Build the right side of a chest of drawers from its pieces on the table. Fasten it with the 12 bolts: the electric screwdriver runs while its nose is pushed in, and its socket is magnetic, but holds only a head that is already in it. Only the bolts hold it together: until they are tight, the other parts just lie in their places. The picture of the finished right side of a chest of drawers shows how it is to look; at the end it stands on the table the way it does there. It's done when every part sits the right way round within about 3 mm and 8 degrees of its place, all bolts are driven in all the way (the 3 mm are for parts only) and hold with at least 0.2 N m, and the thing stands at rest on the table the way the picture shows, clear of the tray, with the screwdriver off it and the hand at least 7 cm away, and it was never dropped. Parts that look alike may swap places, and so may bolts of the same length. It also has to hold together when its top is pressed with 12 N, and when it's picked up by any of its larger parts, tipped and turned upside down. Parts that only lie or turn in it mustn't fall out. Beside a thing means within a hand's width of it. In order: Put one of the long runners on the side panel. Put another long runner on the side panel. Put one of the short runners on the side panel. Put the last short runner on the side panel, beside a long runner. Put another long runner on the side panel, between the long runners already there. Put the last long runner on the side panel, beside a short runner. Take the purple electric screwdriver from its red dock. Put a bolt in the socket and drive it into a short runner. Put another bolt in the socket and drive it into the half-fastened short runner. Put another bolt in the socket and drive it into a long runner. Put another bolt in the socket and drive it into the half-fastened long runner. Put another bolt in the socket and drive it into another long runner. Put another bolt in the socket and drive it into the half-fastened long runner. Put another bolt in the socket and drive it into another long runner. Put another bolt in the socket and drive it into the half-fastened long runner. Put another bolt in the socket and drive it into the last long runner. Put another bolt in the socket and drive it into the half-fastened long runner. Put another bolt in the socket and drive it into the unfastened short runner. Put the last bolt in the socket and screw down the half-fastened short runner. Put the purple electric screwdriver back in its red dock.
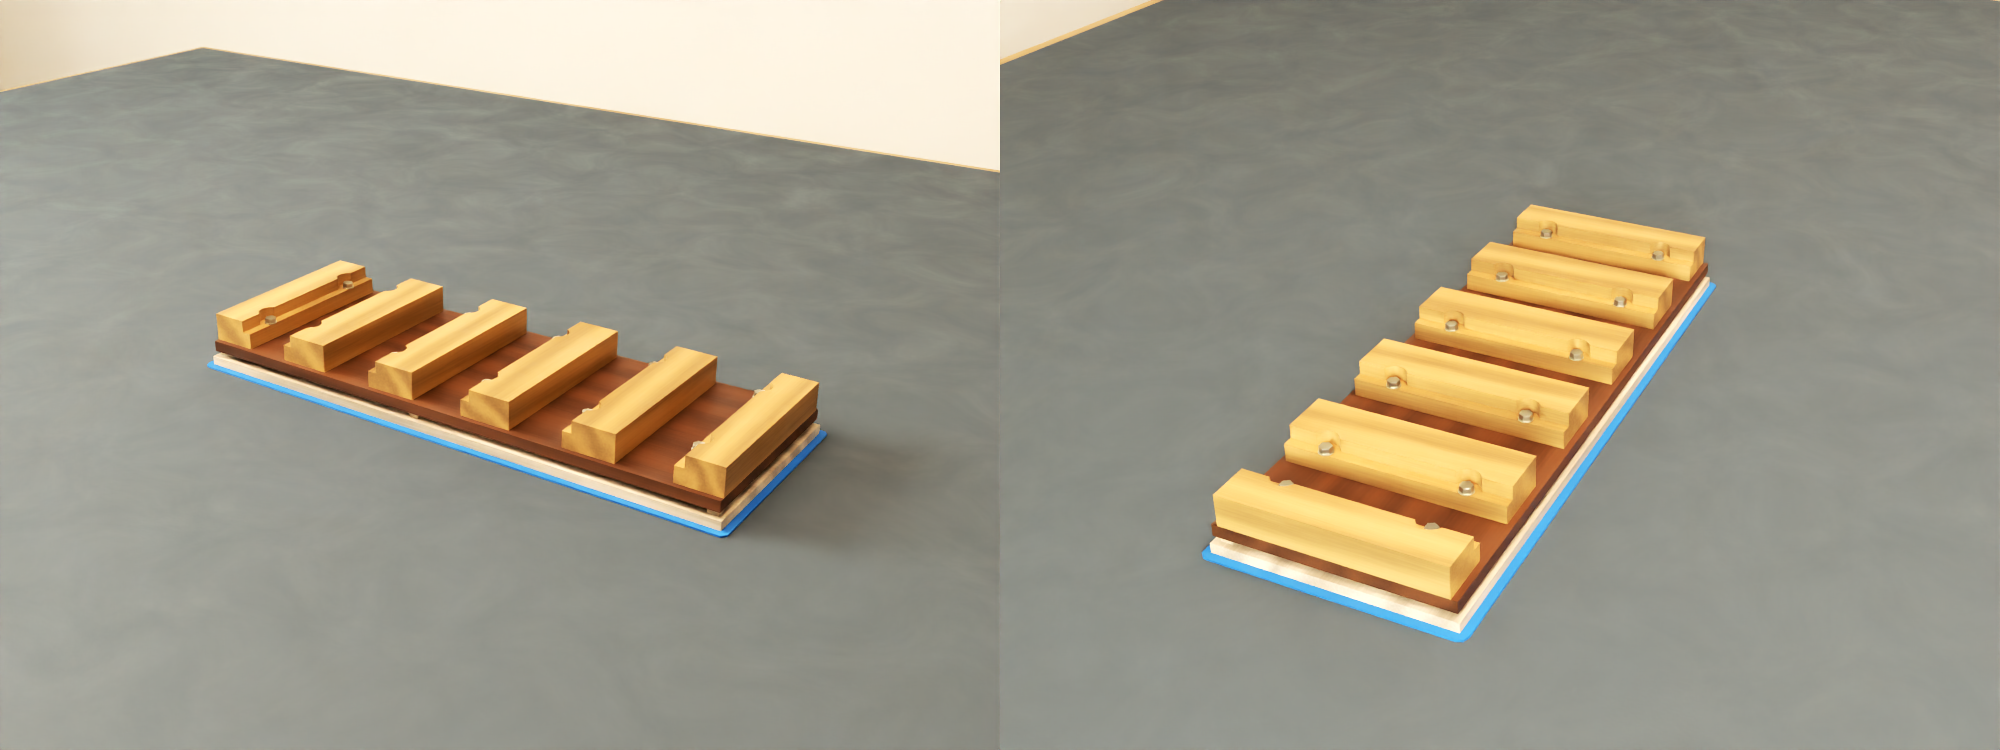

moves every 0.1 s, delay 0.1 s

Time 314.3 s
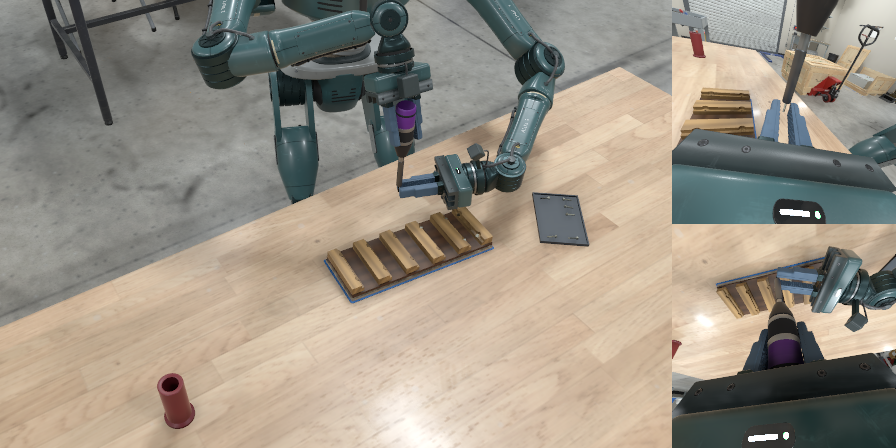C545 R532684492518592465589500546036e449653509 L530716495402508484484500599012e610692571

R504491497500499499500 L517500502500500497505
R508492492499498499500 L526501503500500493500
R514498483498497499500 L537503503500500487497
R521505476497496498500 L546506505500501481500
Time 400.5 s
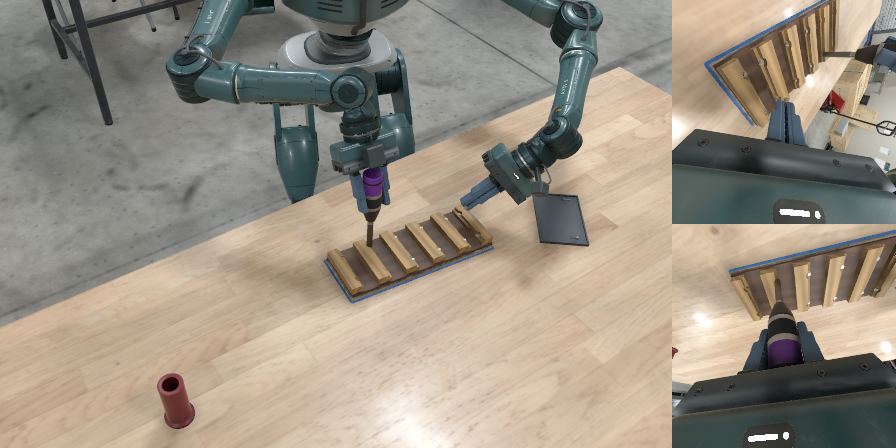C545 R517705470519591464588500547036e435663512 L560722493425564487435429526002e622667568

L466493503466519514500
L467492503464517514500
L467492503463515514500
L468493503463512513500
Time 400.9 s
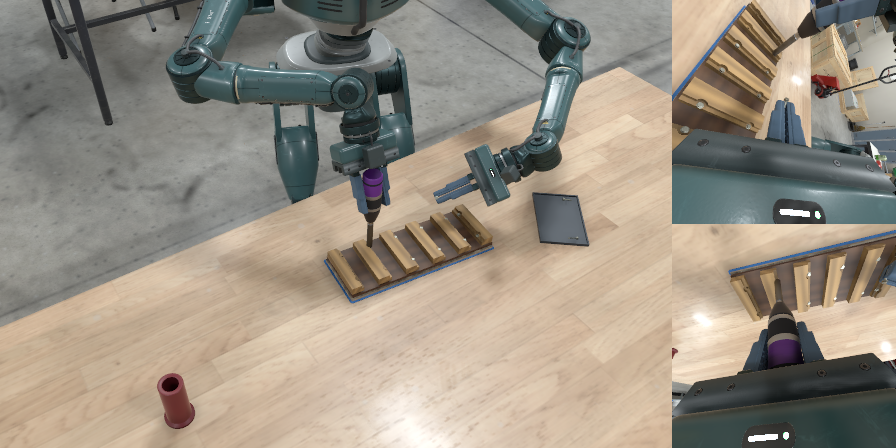C545 R517705470519591464588500547036e435663512 L547719494410541485462444574002e619678570

R500507500 L470493503464509513500
L474494503468507512500
L479496502475504509500
L486497501482502506500
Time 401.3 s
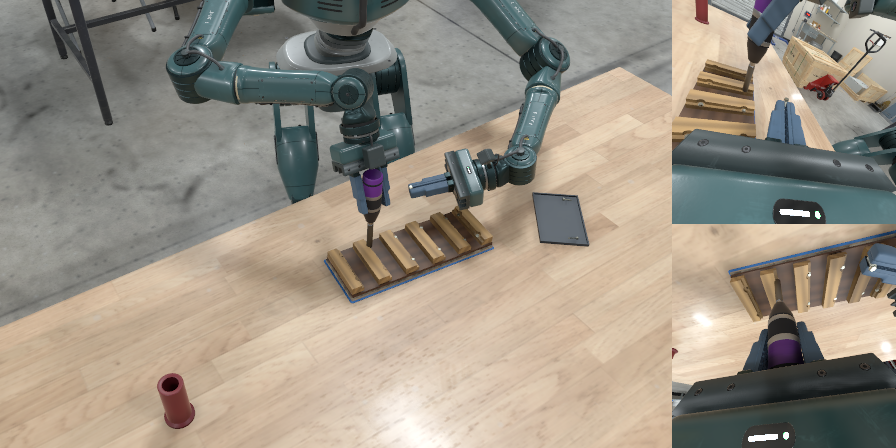C545 R517705470519591464588500547036e435663512 L534716495403517484481484597002e611691572

L492498501490501503500
L497500500496501502500
R500507499
L500500500500500500500
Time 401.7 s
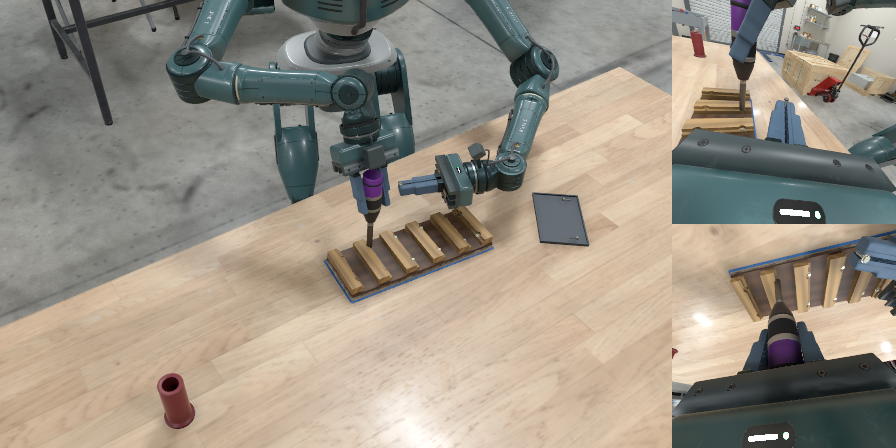C545 R517706470519591464588500547036e435663512 L530716495402508484484500599002e608695573

hold
R500506500
L500501499
hold
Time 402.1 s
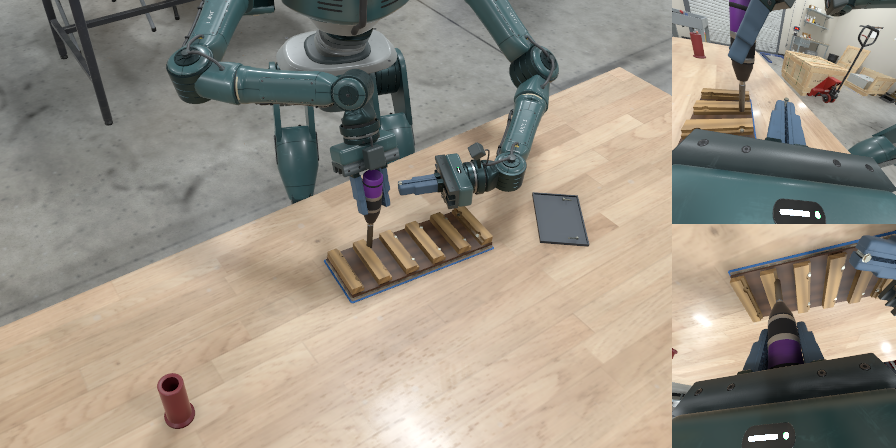C545 R518706470519592465588500547036e435663512 L530716496402508484484500599002e608695573

hold
hold
hold
R500507500
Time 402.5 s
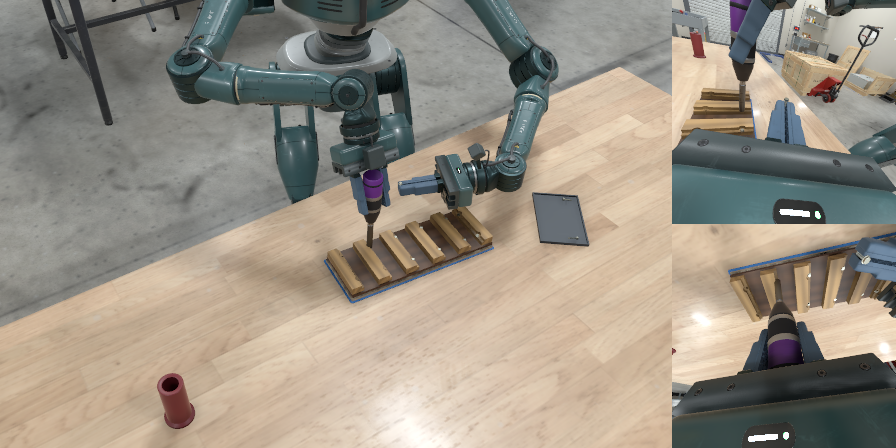C545 R518706470519592465588500548036e435663512 L530716495402508484484500599002e608695573

R500507500
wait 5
R500506500
R500503500
R500500500
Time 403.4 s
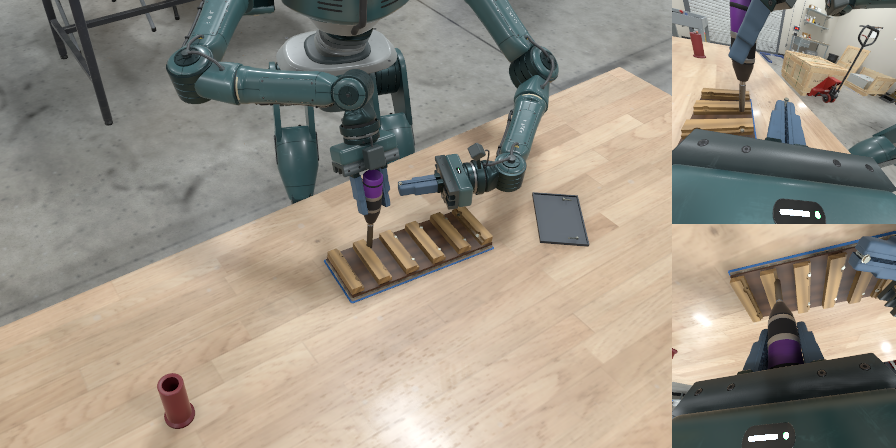C545 R518706470519591464588500547036e435663512 L530716495402508484484500599002e608695573

R500498500
R500497500
R500496500
R500493500
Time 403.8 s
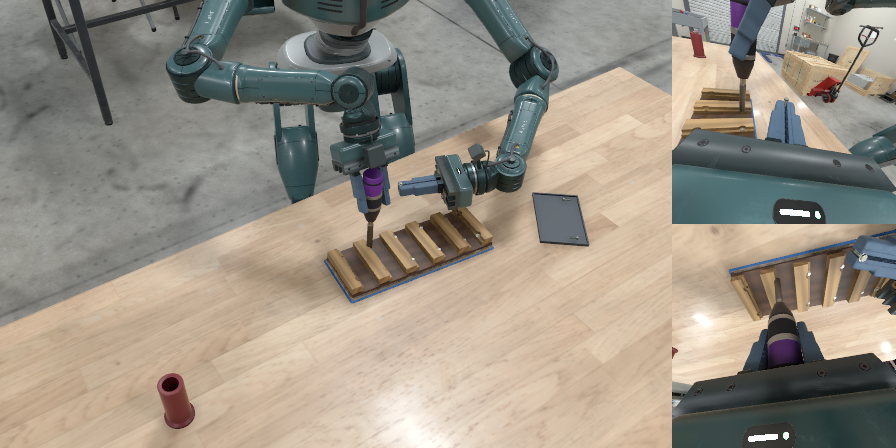C545 R518705470519592465588500547036e435663512 L530716495402508484484500599002e608695573

R500490501
R500487501
R500485501
R501479501
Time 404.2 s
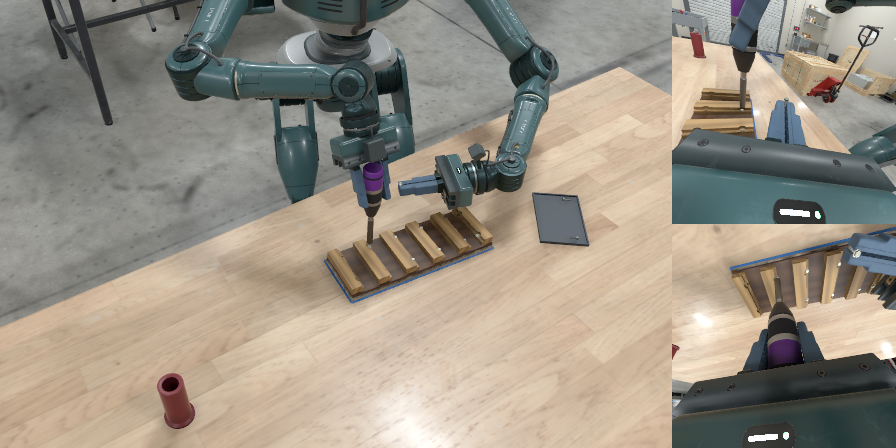C545 R517701470519592465588500547036e435661512 L530716495402508484484500599002e608695573

R503473504
R506470508
R511469516
R517469524
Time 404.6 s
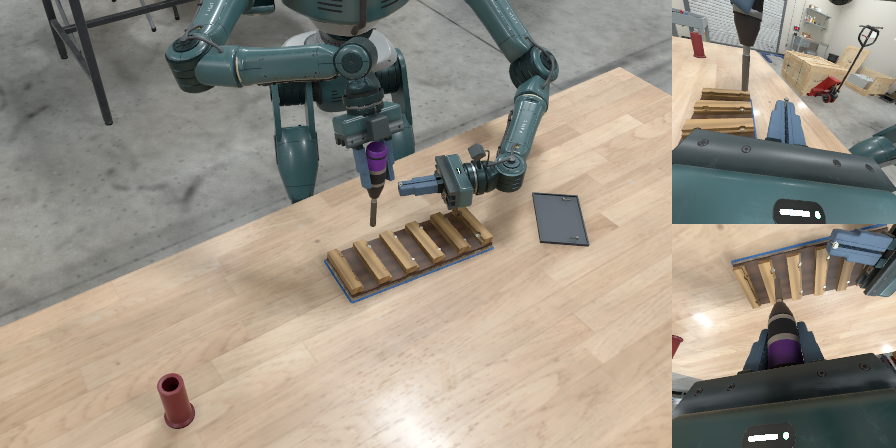C545 R519690472519592465588500547036e436656511 L530716495402508484484500599002e608695573

R522470531
R524472534500501500500
R522478531
R518484526
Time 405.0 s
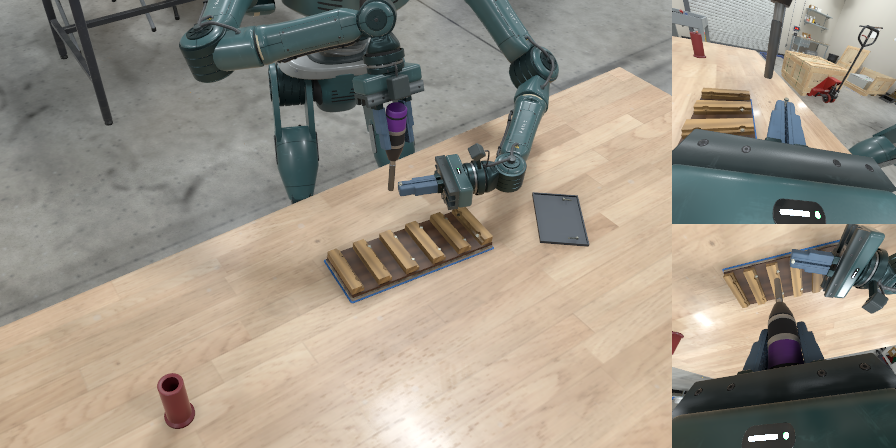C545 R528678485519591464588500547036e444650509 L530716495402508484484500599002e608695573

R511493518
R505499511
R502503504
R500502501
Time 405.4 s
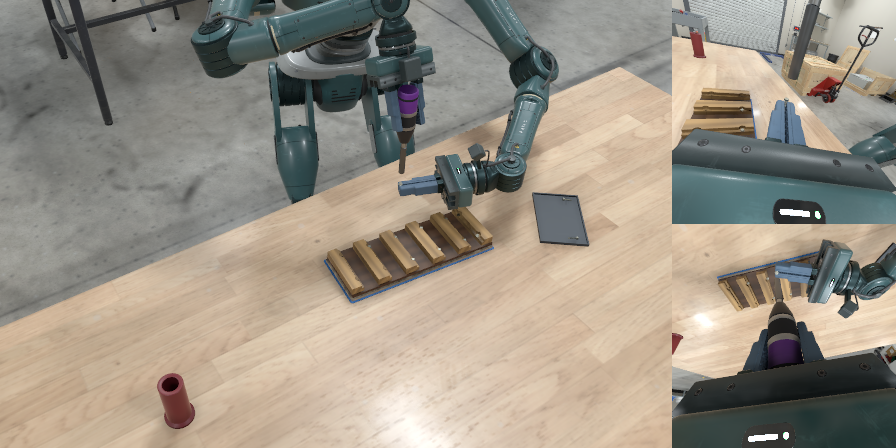C545 R532676492519592464589500547036e449648509 L530716495402508484484500599002e608695573

R500501500
hold
hold
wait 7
R500503500
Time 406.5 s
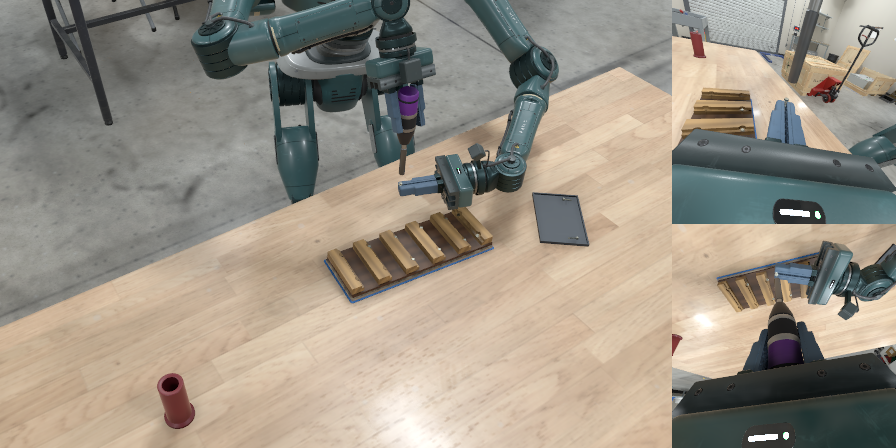C545 R532677492519592464588500547036e449648509 L530716495402508484484500599002e608695573

R500511499e500510500
R499514498 Le502499499
R499511499
R499506500 L500498500
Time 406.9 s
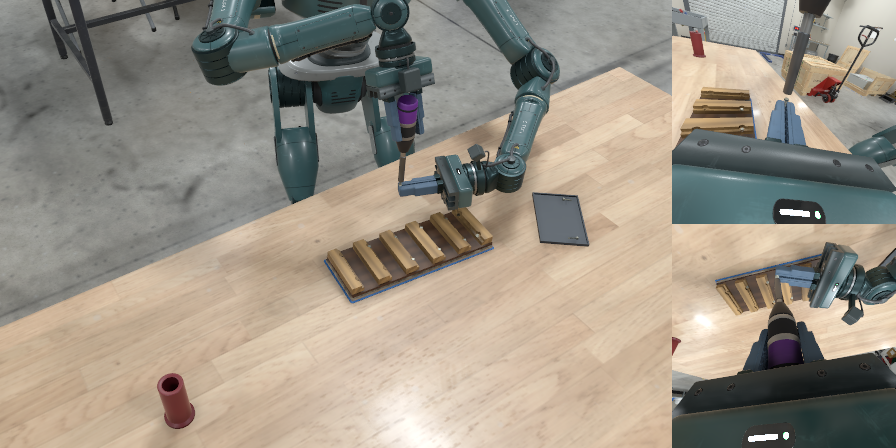C545 R532681491519592464588500547036e449651509 L530716495402508484484500599002e608696573

R499507501
R500504500
R500503501
R500504501
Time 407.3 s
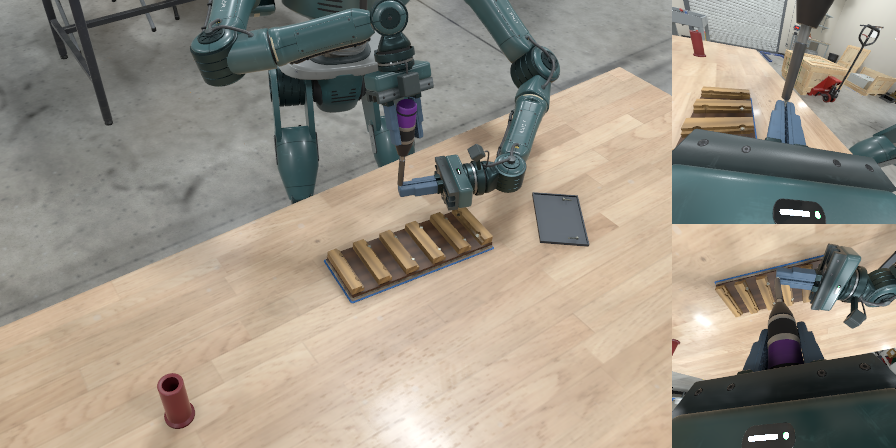C545 R532683491519592464588500547036e448652509 L530716495402509484484500599002e608695572

R500505500
R500506500
hold
hold
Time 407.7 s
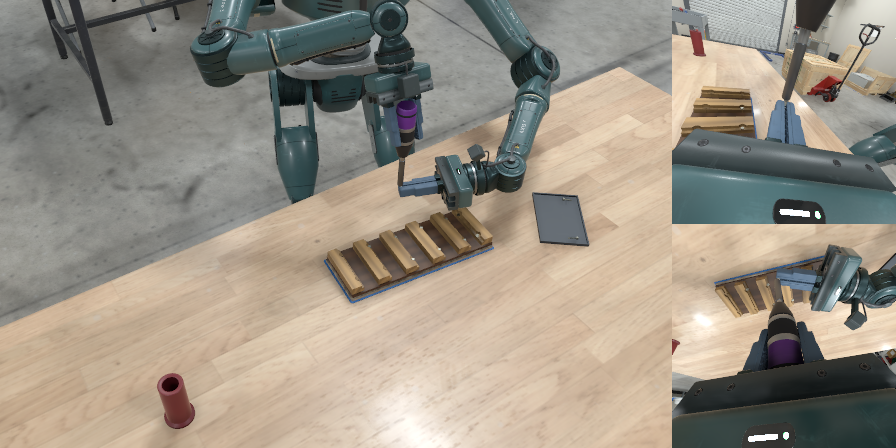C545 R532684491519592464588500547036e448652509 L530716495402509484484500599002e608695572

R499504500500501500500
hold
R499503499
R500501499
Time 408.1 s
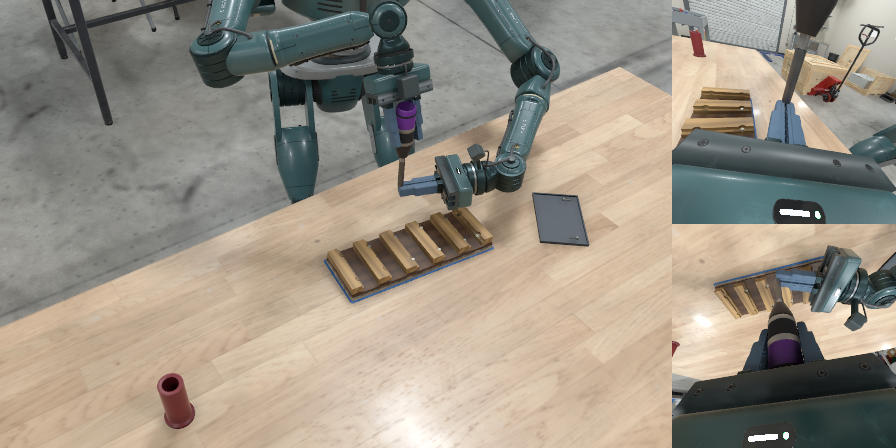C545 R532684492519592465589499546036e448653509 L530716495402509484484500599001e608695572

R500500500
R500499500
R500498500
hold
